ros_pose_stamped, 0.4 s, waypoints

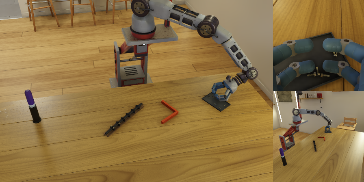R 687 341 33, 7 -85 -53, -99 -13 7, 12, tips 18 -14 130, 18 14 131, -18 14 130, -18 -14 130. Base. Camera 1802 -410 1125, -74 17 -64, 22 98 1
pose: {position: {x: 0.6870, y: 0.3412, z: 0.0327}, orientation: {x: 0.668, y: -0.563, z: 0.344, w: 0.344}}
gripper: {position: 0.0121}
thumb: {thumb_x: 0.0184, thumb_y: -0.0141, thumb_z: 0.1305}
index: {index_x: 0.0184, index_y: 0.0140, index_z: 0.1306}
middle: {middle_x: -0.0184, middle_y: 0.0137, middle_z: 0.1305}
ring: {ring_x: -0.0184, ring_y: -0.0136, ring_z: 0.1304}
base: {forward: 0.0000, left: 0.0000, turn_left: 0.000}

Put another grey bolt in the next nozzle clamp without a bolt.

pose: {position: {x: 0.6891, y: 0.3418, z: 0.0203}, orientation: {x: 0.671, y: -0.558, z: 0.338, w: 0.352}}
gripper: {position: 0.0123}
thumb: {thumb_x: 0.0184, thumb_y: -0.0136, thumb_z: 0.1304}
index: {index_x: 0.0184, index_y: 0.0141, index_z: 0.1305}
middle: {middle_x: -0.0184, middle_y: 0.0138, middle_z: 0.1304}
ring: {ring_x: -0.0184, ring_y: -0.0137, ring_z: 0.1303}
